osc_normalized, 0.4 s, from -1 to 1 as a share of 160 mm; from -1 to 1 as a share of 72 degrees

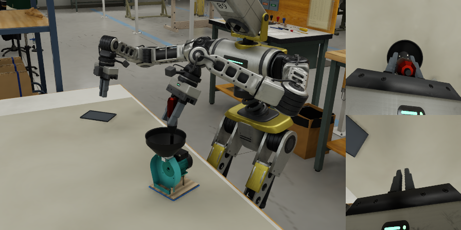R 463 -400 192, 21 0 -98, 0 100 0, 9. L 551 109 265, 48 -12 -87, -26 -97 -1, 30. Base. Camera 1278 920 724, -62 -68 -38, -74 67 1

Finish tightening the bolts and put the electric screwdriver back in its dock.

[0.000, 0.000, 0.000, 0.000, 0.000, 0.000, 0.83, 0.000, 0.000, 0.000, 0.000, 0.000, 0.000, 1.00, 0.000, 0.000, 0.000]
